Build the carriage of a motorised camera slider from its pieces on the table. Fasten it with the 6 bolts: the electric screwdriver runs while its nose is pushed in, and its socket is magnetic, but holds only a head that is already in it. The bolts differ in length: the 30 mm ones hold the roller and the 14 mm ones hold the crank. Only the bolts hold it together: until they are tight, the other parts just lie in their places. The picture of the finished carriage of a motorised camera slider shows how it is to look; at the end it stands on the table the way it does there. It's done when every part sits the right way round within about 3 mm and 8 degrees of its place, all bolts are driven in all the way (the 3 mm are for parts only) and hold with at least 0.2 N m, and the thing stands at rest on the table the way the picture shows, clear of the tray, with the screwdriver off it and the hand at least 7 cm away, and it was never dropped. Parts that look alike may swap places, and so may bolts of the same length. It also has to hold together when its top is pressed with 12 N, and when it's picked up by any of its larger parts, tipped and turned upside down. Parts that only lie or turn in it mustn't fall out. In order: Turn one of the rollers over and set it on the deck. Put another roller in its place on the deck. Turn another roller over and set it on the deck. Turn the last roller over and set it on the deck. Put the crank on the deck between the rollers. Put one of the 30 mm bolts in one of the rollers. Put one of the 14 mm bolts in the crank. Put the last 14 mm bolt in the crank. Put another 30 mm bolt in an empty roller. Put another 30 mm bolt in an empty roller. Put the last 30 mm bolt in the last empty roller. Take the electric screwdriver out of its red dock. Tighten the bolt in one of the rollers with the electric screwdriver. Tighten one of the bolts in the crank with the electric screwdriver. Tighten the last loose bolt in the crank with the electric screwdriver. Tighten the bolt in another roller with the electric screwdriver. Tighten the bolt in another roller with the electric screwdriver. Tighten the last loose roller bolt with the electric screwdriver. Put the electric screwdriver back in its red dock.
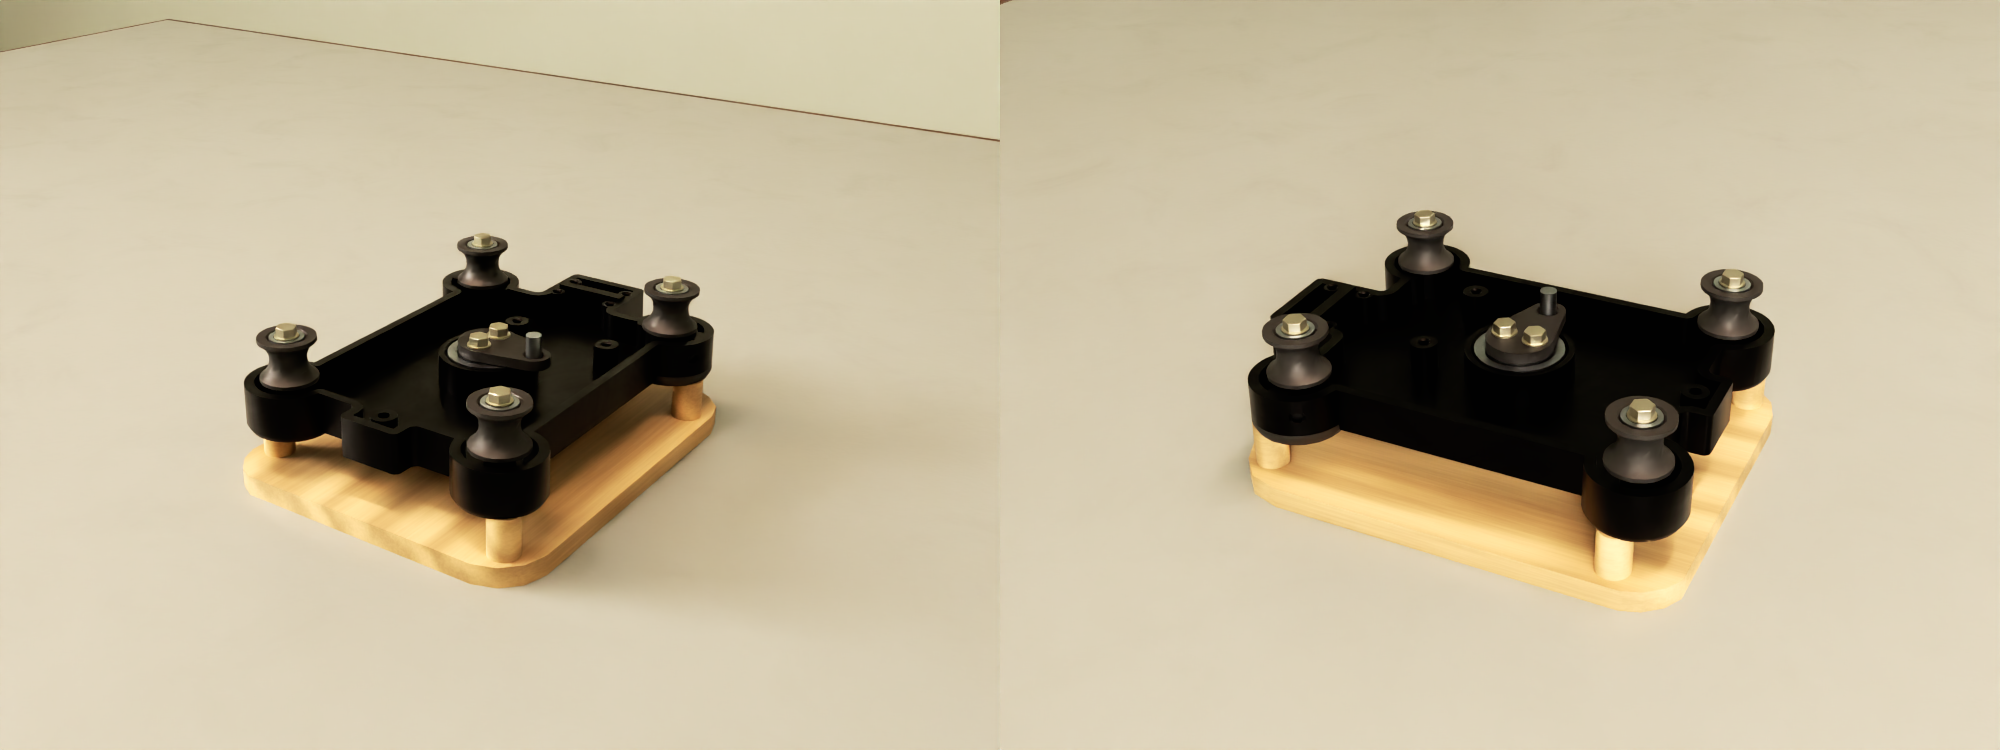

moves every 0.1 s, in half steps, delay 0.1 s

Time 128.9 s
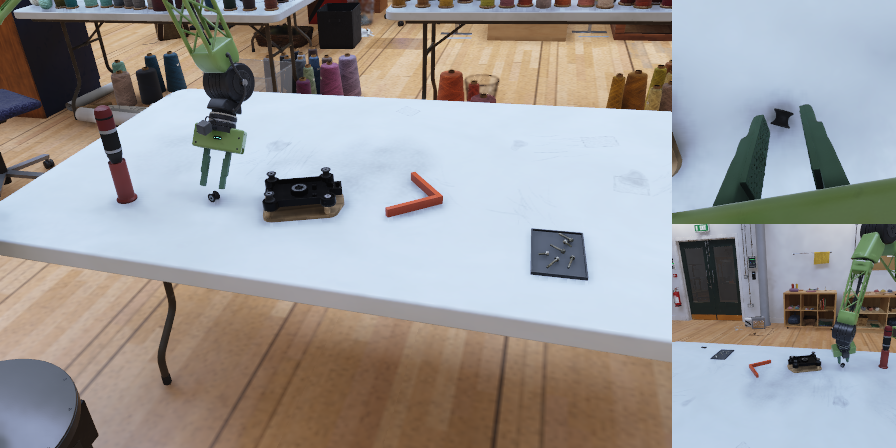C531 R416658550476584452403481515032e390497561

R499502498478530496500
R499502498478530496500
R499502498478530493500
R499500498478526493500
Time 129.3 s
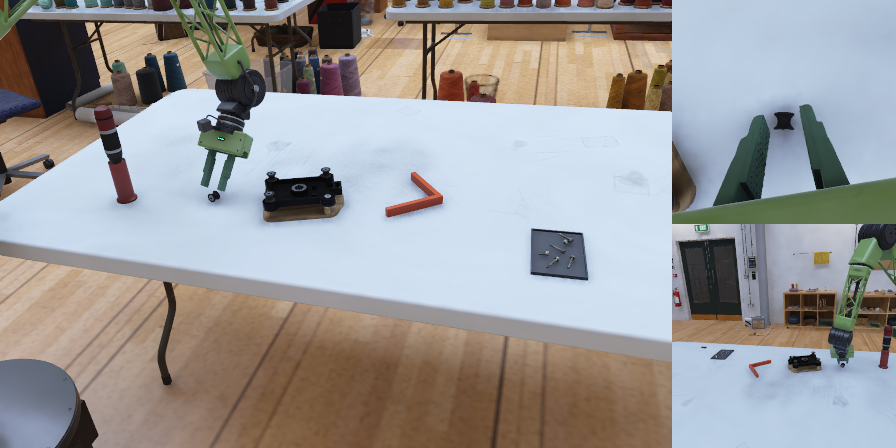C531 R416658550467576444410491542032e395504565

R499500498478524496500
R499506498482520497500
R499510498489512496500
R499508498496506498500
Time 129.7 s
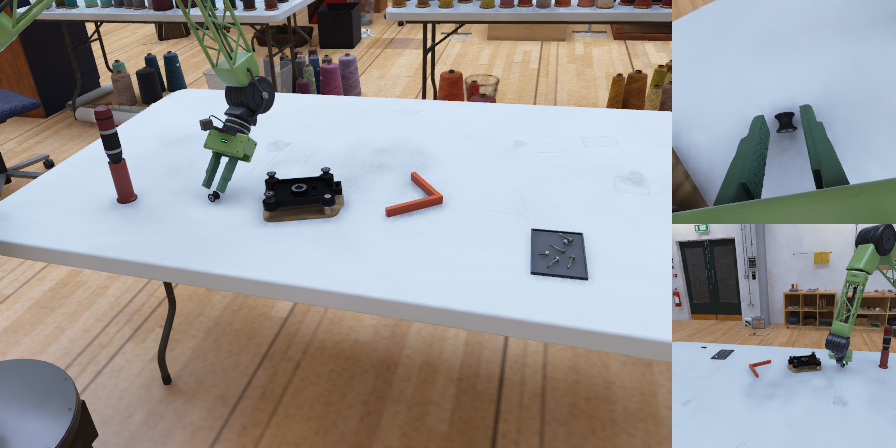C531 R416659550461570440416500555032e397510567

R500504500497502500500
hold
hold
hold
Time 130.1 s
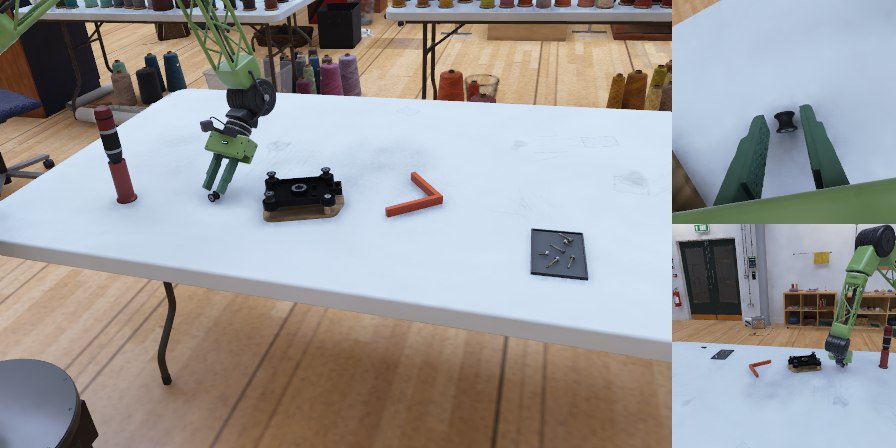C531 R416659550461569439417501555032e398510567

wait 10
R500502500500500500503
R499508498500500500503
R499516498500500500503
R499518498500500500495
R500516500
